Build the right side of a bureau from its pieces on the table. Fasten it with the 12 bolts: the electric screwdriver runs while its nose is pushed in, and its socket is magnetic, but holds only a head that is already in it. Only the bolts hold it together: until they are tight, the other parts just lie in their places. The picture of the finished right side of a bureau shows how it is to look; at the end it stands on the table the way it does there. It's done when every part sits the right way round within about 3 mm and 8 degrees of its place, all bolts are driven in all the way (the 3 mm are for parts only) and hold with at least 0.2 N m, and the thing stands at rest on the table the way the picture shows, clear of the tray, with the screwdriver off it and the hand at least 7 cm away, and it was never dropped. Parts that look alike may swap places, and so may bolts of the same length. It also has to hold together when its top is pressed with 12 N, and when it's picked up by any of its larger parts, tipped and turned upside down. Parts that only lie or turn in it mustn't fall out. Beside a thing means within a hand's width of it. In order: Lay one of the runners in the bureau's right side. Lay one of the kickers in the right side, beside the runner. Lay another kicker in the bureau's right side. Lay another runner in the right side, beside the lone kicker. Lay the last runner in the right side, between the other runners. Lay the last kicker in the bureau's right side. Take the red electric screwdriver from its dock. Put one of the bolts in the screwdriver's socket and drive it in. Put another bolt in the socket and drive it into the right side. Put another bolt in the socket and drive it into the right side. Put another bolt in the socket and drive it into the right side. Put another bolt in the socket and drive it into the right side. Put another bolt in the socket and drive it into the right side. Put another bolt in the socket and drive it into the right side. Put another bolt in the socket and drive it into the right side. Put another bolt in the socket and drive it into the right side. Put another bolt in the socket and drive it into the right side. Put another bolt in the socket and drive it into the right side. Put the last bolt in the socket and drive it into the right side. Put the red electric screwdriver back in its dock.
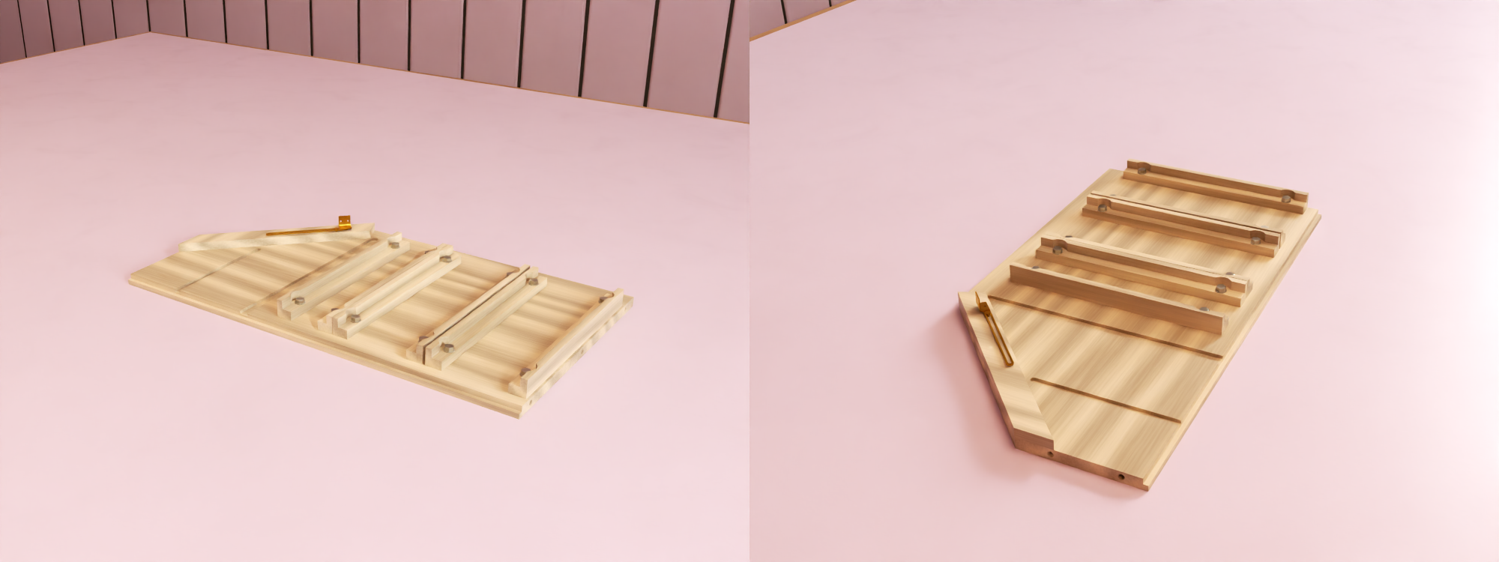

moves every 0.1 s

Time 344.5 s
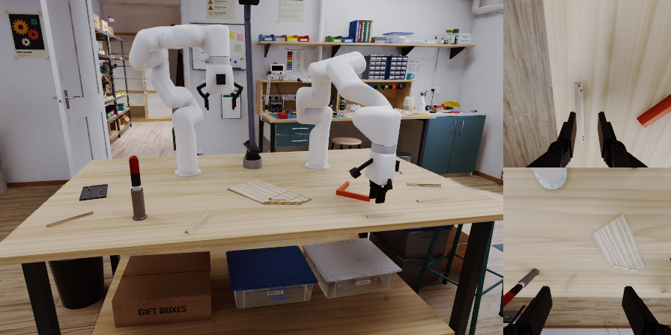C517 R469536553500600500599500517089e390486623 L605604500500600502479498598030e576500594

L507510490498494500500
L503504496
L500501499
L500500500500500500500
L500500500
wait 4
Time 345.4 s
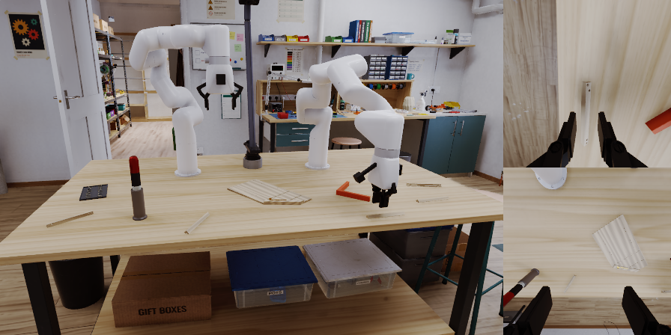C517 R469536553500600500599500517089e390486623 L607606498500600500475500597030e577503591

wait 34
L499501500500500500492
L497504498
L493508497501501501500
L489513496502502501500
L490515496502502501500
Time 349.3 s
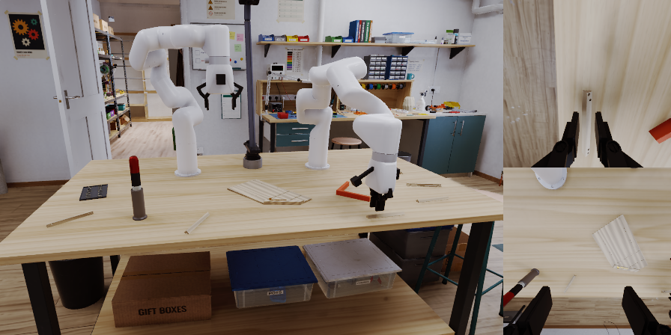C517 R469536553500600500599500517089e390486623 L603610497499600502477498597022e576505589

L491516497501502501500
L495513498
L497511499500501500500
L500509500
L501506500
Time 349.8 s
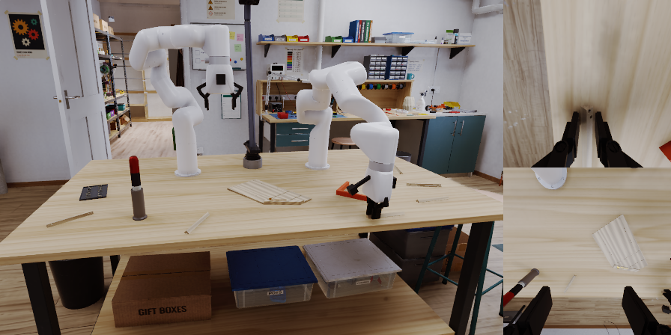C517 R469536553500600500599500517089e390486623 L602616496498600503478497598022e576508586

L500503499
hold
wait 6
L500501500
L500502500500500500496
hold
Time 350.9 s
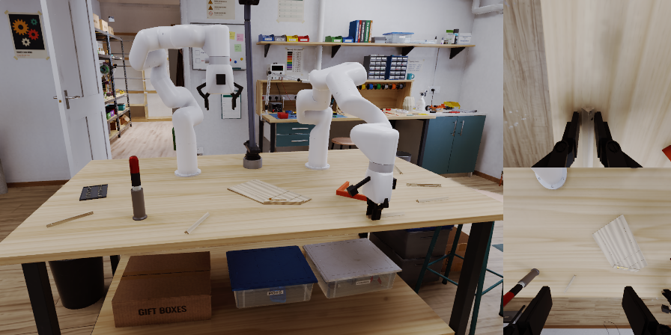C517 R469536553500600500599500517089e390486623 L601617496498600503479497598022e576509586

hold
hold
L500502501500500500496
hold
hold
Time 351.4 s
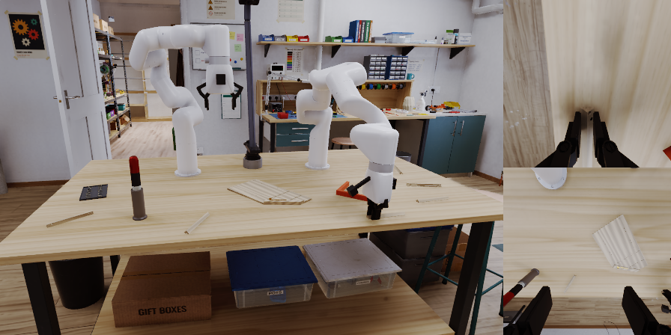C517 R469536553500600500599500517089e390486623 L601617496499600502479498598016e576508586

hold
L500502501501500500497
hold
hold
hold
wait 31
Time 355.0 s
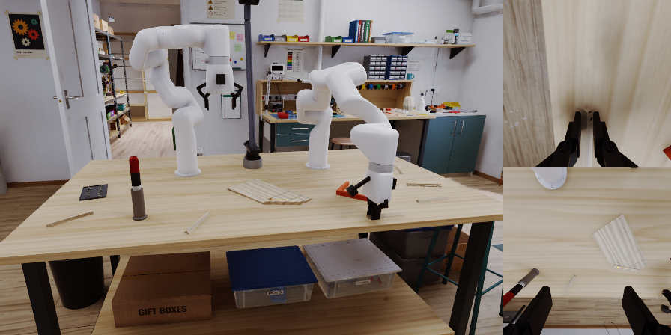C517 R469536553500600500599500517089e390486623 L601617496499600503479497598016e576509586

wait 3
R501501499500502499460 L500499501
R502502498500506498460 L500495501
R504504497501513496460 L499488501500498501500
R507507496501522493460 L497479501500496501500e497491507
R509510495502528491460 L493477503500490503500
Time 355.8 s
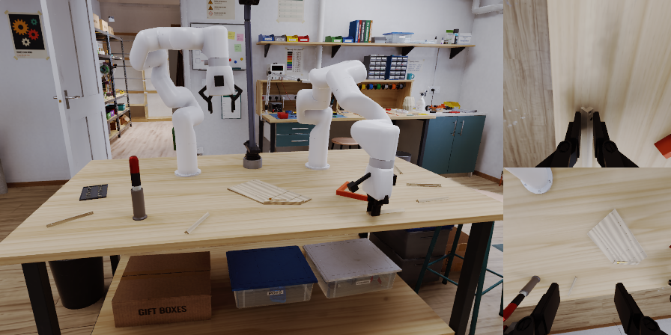C517 R470537552506600501600494498068e390486625 L601612496498600503476497597016e576507588

R510511495503531490460 L487482508501481505500
R511511494504532490460 L486488512502474507500
R510510494505532489500 L481491514503471509500
R510511495507532489500 L480492514504468509500
R510511495508532489500 L480492514506467509500
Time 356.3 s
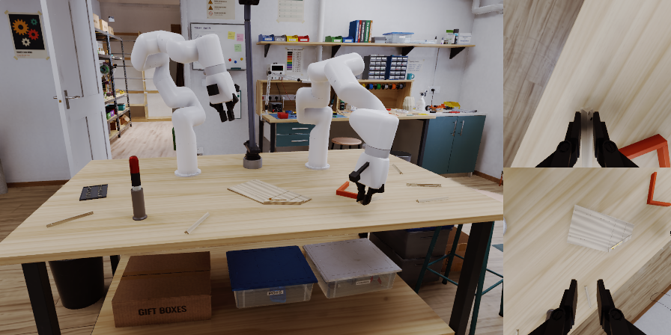C517 R476543549524597501579480442022e391486629 L593605502484599502436488575016e575500594

R511511495509532489500 L477493515507467510500e495492510
R510510494510532489500 L478492514508467510500
R510510495511531489500 L479491514509469509500
R510511495513530489500 L480491514511469509500
R511510495514529489500 L478492514512470510500
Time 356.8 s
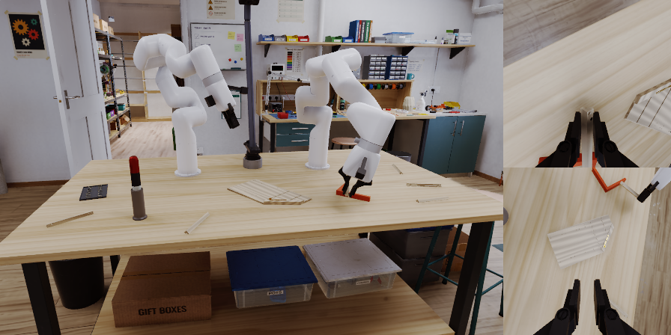C517 R482549546542591500531486406018e393486632 L581601510466594502409466524016e574495599

R510510494515529489500 L479492515513469510500
R510510494516528490500 L479491515513470509500
R510511494517528490500 L478492514515470509500
R511511495518528489500 L479494514516471510500
R510511495519527489500 L480493514517472510500
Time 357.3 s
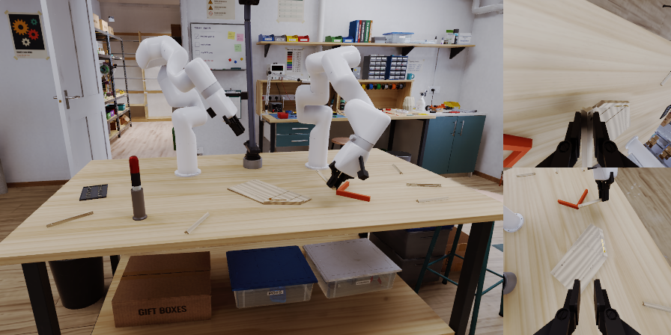C517 R487554543559581500479515403018e396485631 L569597517449586502419454463016e574491605

R510510494520526489500 L479491515518472510500
R511510495521524489500 L478492515519473510500
R510510495522524489500 L479492514520473510500
R510510494523523490500 L479492514521474510500e498496509
R510509494524522490500 L479492515522476509500
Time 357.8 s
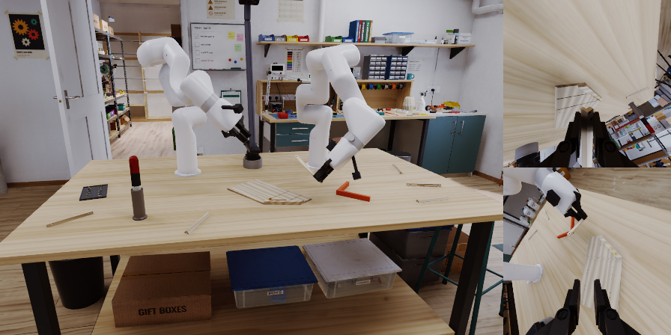C517 R493559540573568500448555435018e399483626 L558592525434575501458465416016e575488610

R510511495525521489500 L479492515523477510500
R510510494525520489500 L480492514523477510500
R511510494525519490500 L480493514525477510500
R513510495523516491500 L479491513525479510500
R517512496517512493500 L480492515526480510500
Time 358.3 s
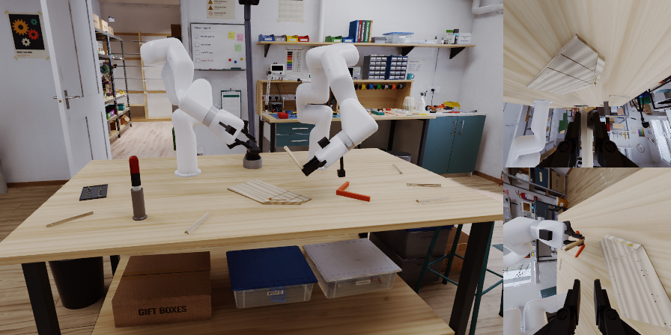C517 R498565537584554500446583487018e406480618 L548588532422562502501504400016e576486614

R522514498512508495500 L480491515527480510500
R524514499 L480492515527482510500
R523514499502501499500 L480492514528483510500
R518510501 L480492515529484510500
R509505500 L480492516529485510500
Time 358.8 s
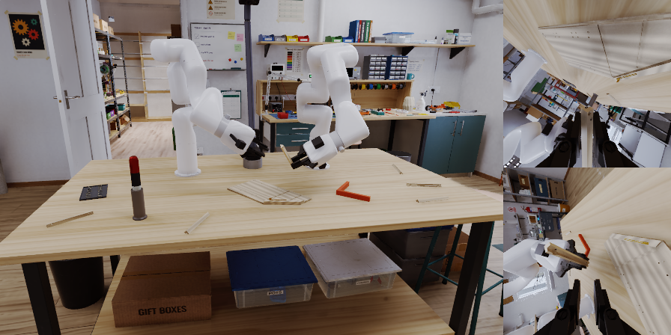C517 R510572536587550500450587501018e419479611 L537584540412547501528554421016e577484618

R504502500 L479491515530486510500
R501501500 L479491515531487510500
L480492514531488510500
L481492513530489510500
L481492513529491509500
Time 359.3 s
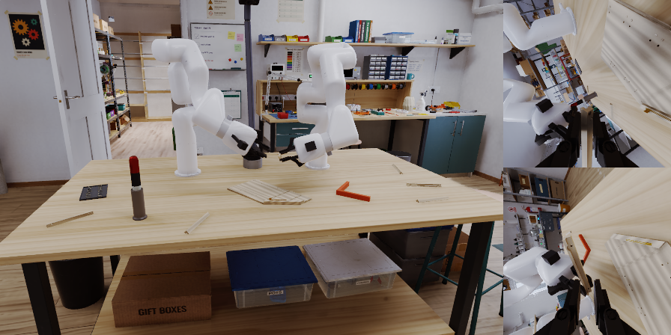C517 R511572536587550500450587501018e420479610 L526579548405530501528591470016e578483620

L484493511525493508500
L488496508518496506500
L493498505511497504500
hold
hold
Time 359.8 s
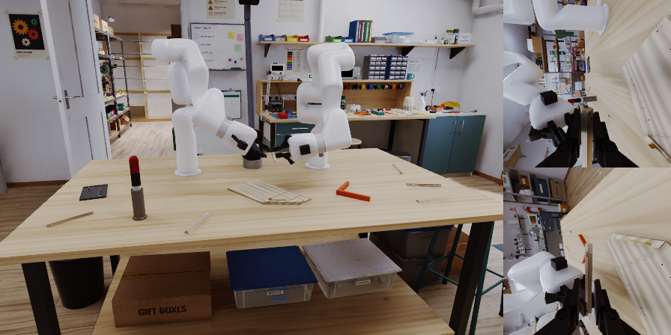C517 R511572536587550499450587501018e420479610 L521577552402521501521598500016e577483621

hold
L500500500
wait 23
R502501500500500501500
R504501500499500502500
R507502500499500503500
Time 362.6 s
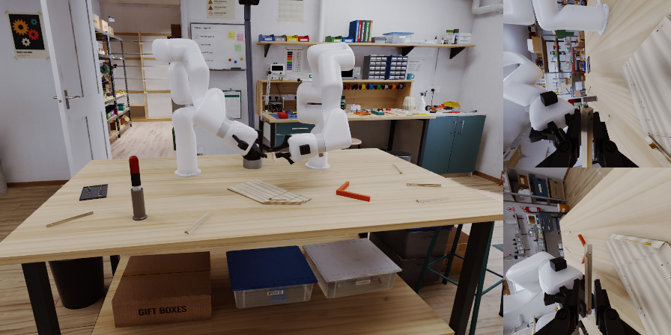C517 R511572536586551499449586500018e420479610 L521577552402521501521598500016e577483621

R508504499499500503500
R509505499500500503500
R508505499
R506503500
R504503501
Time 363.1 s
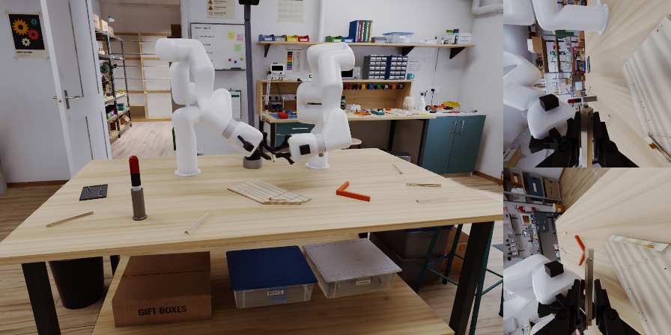C517 R515575536584554499446584500018e424479609 L521577552402521501521598500016e577483621

hold
hold
R500500499500500500482
hold
hold
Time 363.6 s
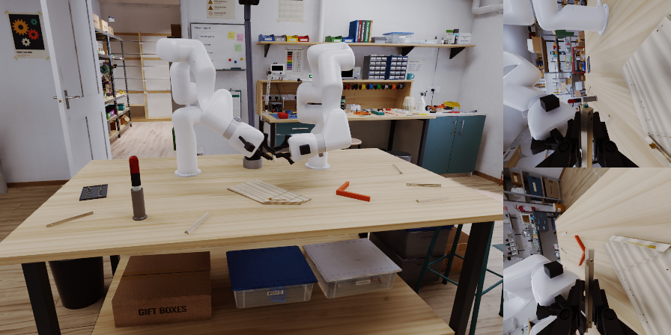C517 R516575536584554499446584500010e425479609 L521577552402521501521598500016e577483621

hold
R499500500
hold
hold
hold
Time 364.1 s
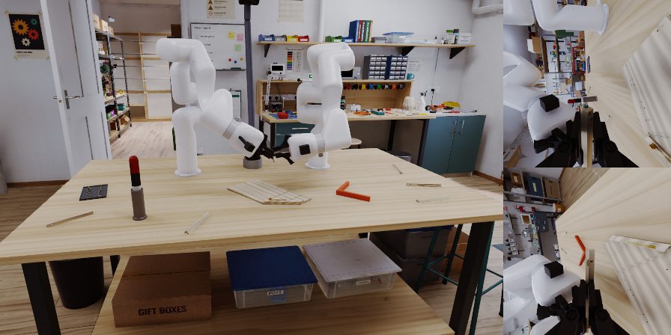C517 R516575536584554499446584500003e425479609 L521577552402521501521598500016e577483621

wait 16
L500500500501500500513
hold
hold
L501500500500500500500
hold
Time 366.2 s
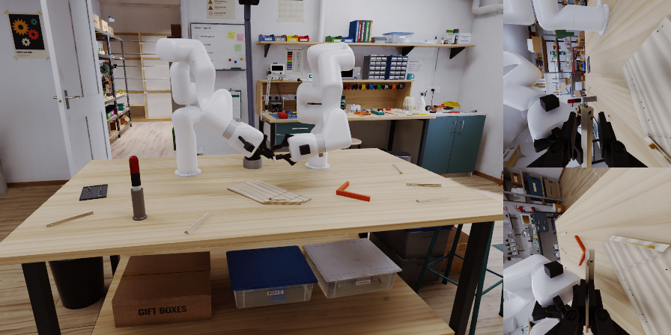C517 R516575536584554499446584500003e425479609 L521577552402521501521598500029e577483621

hold
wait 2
L503499501
L509497501
L518496499
L525496499499500499500
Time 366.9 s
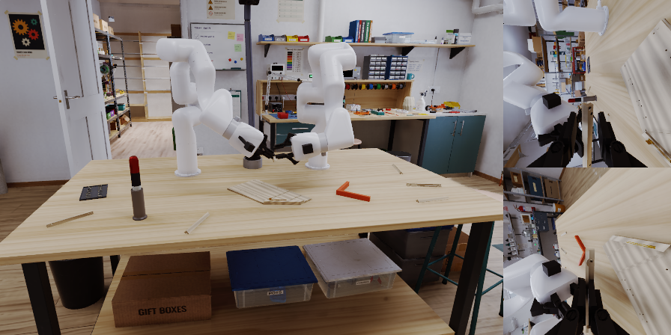C517 R516575536584554499446584500003e425479609 L525576552402521501521598500029e579483621

R500501501498499501500 L533498498497501496504
R500502502495497503500 L539501498494502493500
R500505504489493506500 L546505496491503490500
R500509506483488509500 L549510496489504488500
R501512508480484512500 L551512494488505486497
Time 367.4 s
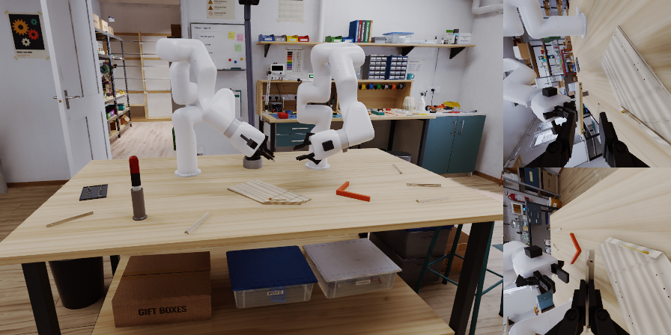C517 R516577537579561499440578482003e425479609 L546578550406534500534593487033e583482623

R501512509478481513500 L551514494488506486500e501502495
R500512508478479513500 L551514494488507486500
R499513510478478513500 L554513494488507485500
R499513509480477513500 L554511493488508485500
R500512509481476513500 L553511493489508485500
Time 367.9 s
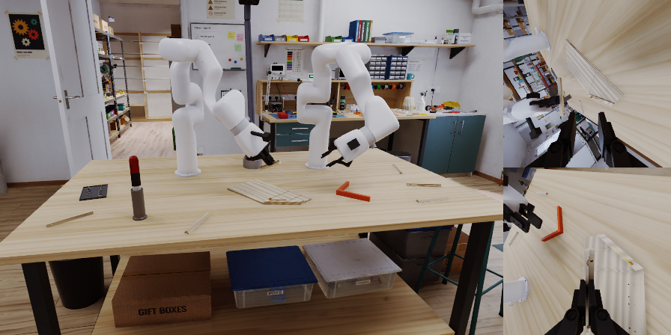C517 R516584542563577499442547433003e427479610 L574585547418557500553576463030e585483620

R499513509482475514500 L553512494490509485500
R500513510483474514500 L554511494490509485500
R499513509484474513500 L552512495491510485500
R500512509486473513500 L552511495491510485500e499506485
R499512509488473513500 L551511495492510486500
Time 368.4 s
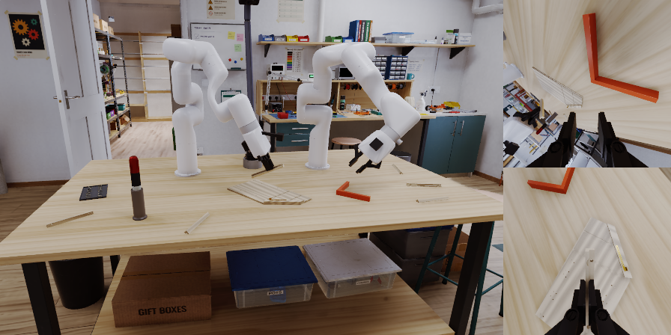C517 R515590547543590499476511404003e430480610 L602591544435576501561553441030e585485614

R500512509489471513500 L552511494492510485500
R499512508490472513500 L550511494493511486500
R500512508492471513500 L551510493494511486500
R500513509493470513500 L552511493494512485500
R499511508494470513500 L551511493494512485500
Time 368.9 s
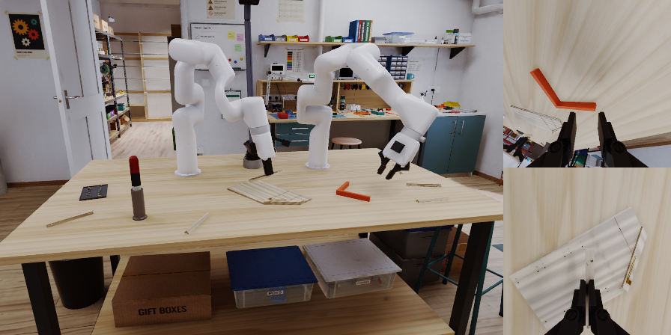C517 R515597552520598500530494405003e436481608 L630596541457590501557528423030e587490605

R498512508496472512500 L550511494495512486500
R499514508498473512500e519505499 L553510495496512485500
R499517507499478510500 L553509495496513485500
R500518504499486507500 L553509495497513485500
R499517502499493503500 L551510494498512486500e507516483
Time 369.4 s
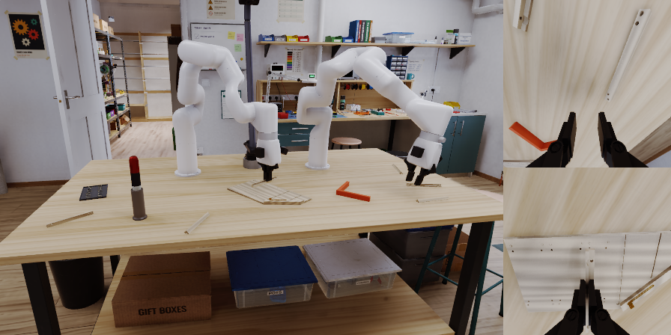C517 R514605555501600500567499425003e445484607 L657601538482598501542508410030e591497597

R500514502500497501500 L549510494498512486500
R500509500 L541508495499510488500
L529505496499507492500
L515505497499504495500
L506502500
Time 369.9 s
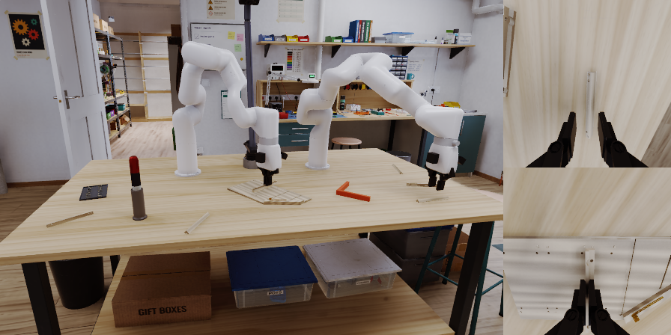C517 R514609556500600500569500427003e448485606 L676605536499600500528501404030e595503591

hold
hold
hold
hold
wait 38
L502502500500501500492
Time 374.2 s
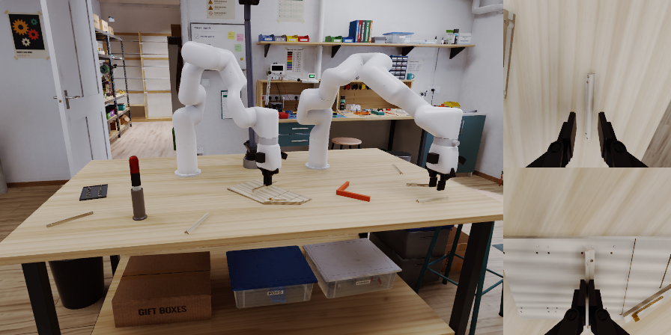C517 R514609556500600500568500427003e448485606 L676605535500600500528500404030e595503591

R500502500 L506505501501501500500
R501504500 L512509502
R501506500501500501500 L517513502502501500500
R502506499 L519515502
R501506500500500501500 L515516501501502500500
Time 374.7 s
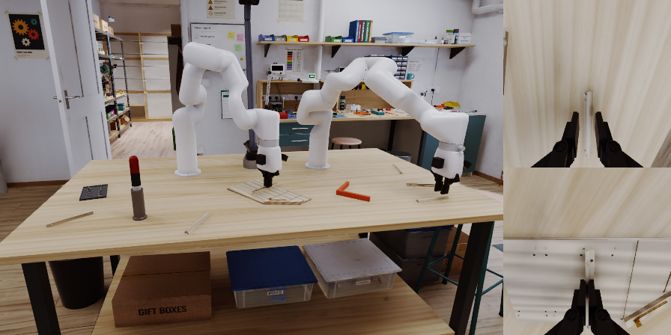C517 R515611555499600501568501427003e450486605 L682611536500600503527503404022e600508588

R501506500500500501500 L511514500
R501505501 L505513500
R500504500 L501509500500500500500
L500506499
R500502500500500500514 L500504500
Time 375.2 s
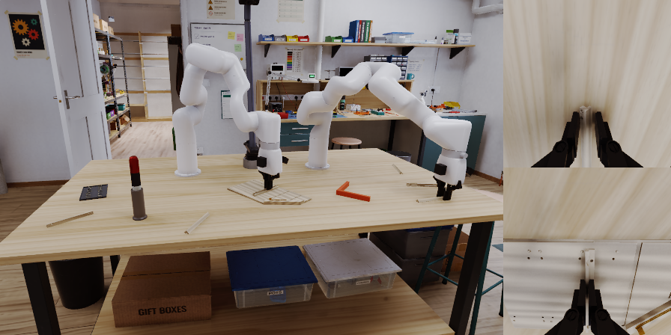C517 R515613555499600501568502427003e452487605 L685616536500600503525503403022e602512586

R500501500500500500505 L500503500
hold
hold
hold
hold
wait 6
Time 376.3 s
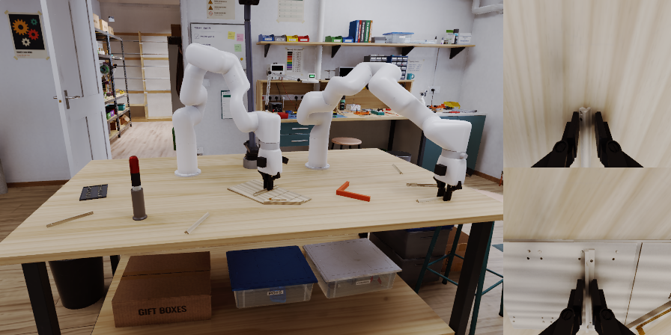C517 R515614555499600501568502427011e452487605 L685617536500600503525503403022e603512586

hold
hold
L499502501500500500496
hold
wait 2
R500500500 L499502500501499500496
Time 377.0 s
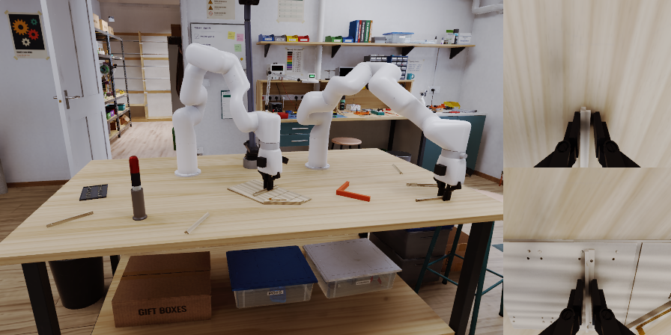C517 R515614555499600501568502427011e452487605 L685617536500600502525502403018e603512586

hold
hold
hold
hold
hold
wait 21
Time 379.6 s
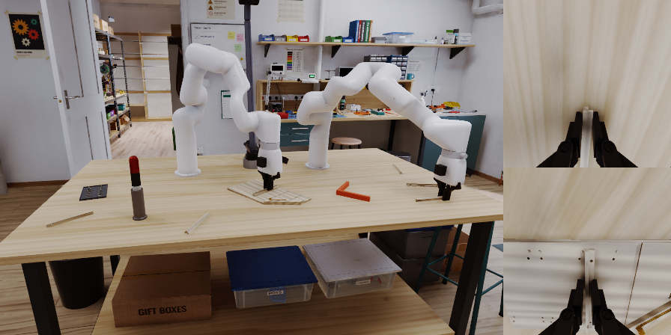C517 R515614555499600501568502427011e452487605 L685617536500600503526502403014e602512586

L500502501501501500512
R500499500
R500497500
R500490500 L500501501
R500483500500500500507 L500499500
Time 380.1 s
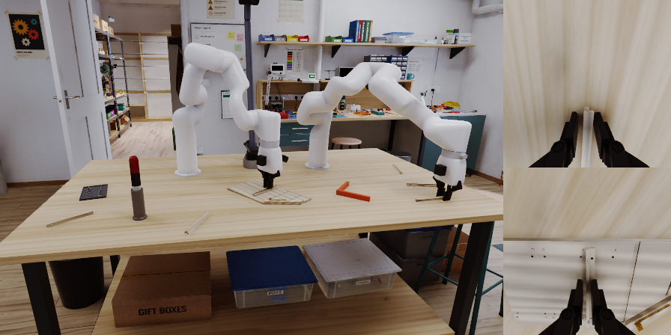C517 R515611555499600501568502427011e451486605 L685617536500600503525503403026e602512586

R496477498 L500495501
R488477496 L499488500500499500504
R477480492 L496481498499499500500
R465487490 L489478497498500500500
R457490488500500500500 L485481496
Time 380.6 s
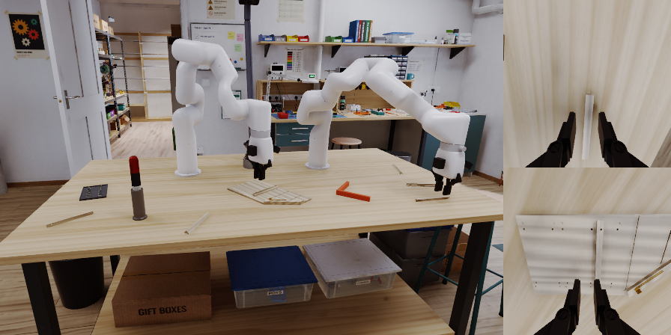C517 R503601552499600501568501427018e439482607 L682609535500600501525501403030e600508588

R452492487 L486485496498500500500
R451491485 L489493498e491495502
R448492484500500500500
R450492485
R450492486
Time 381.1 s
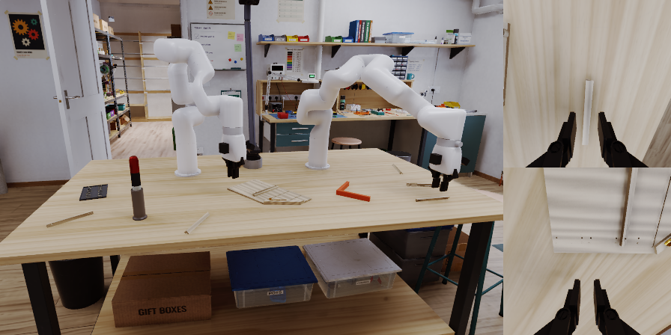C517 R477597545500600500569501427018e421479611 L678606535500600500526500403030e596505590

R452491486e468501510
R456492488500500500500
R465494490
R474495493
R486498496
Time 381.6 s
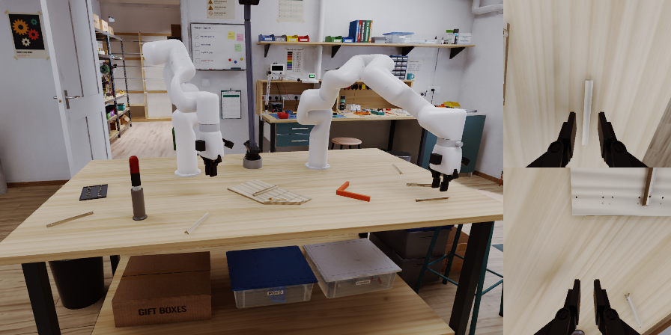C517 R458593540500600500569500427018e409480616 L678606535499600500526500403030e596505590

hold
R500500500
R501499500
hold
hold
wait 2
